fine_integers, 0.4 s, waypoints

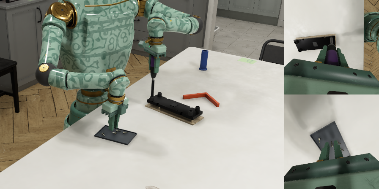R 493 -250 37, -10 -1 -100, -18 98 1, 16. L 410 44 194, 0 0 -100, -98 17 0, 31. Base. Camera 1615 -1150 851, -66 62 -42, 67 74 5
49330,-24991,3689,2783,-30326,44,1601,40956,4367,19411,20188,-24040,-11,3051,0,0,0

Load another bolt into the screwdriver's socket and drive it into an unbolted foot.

49323,-24993,3692,2783,-30326,45,1601,40979,4407,18811,20188,-24042,-13,31,-1,1,0
